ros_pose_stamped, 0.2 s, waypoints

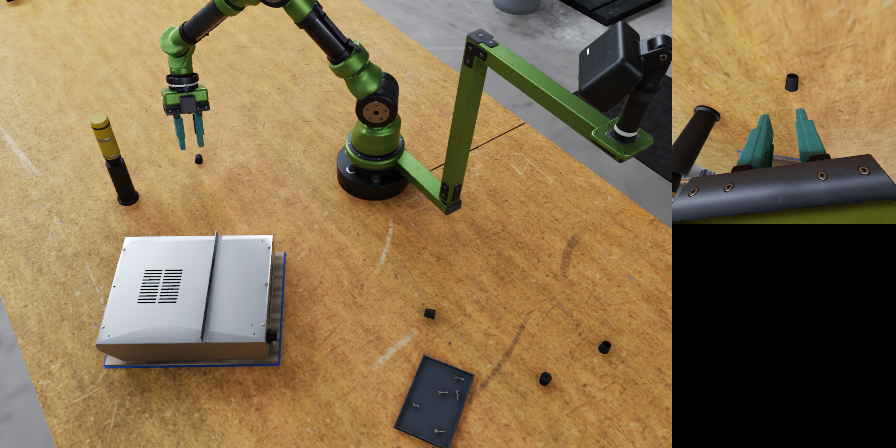R 328 -258 74, 20 33 -92, -97 22 -13, 30. Camera 634 804 997, -36 -55 -75, -83 56 -1
pose: {position: {x: 0.3279, y: -0.2582, z: 0.0741}, orientation: {x: -0.623, y: 0.757, z: 0.066, w: 0.188}}
gripper: {position: 0.0300}

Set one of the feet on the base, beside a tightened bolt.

pose: {position: {x: 0.3129, y: -0.2767, z: 0.0395}, orientation: {x: -0.531, y: 0.830, z: 0.089, w: 0.145}}
